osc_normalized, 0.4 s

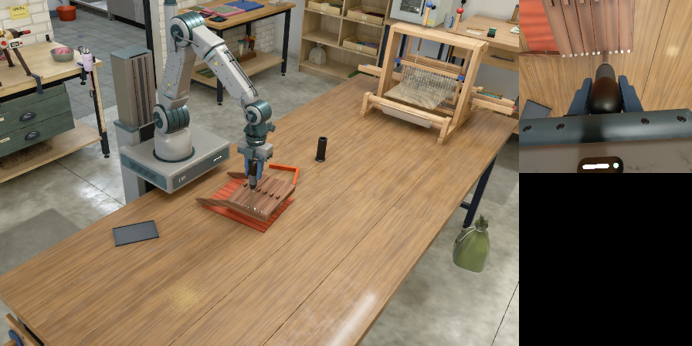R 476 -19 987, 1 -6 -100, 99 14 0, 34. Base. Camera 1274 -1060 1863, -50 67 -55, 78 62 4

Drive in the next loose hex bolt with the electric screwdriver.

[-0.012, 0.109, -0.004, -0.185, -0.021, 0.001, 0.56, 0.000, 0.000, 0.000]
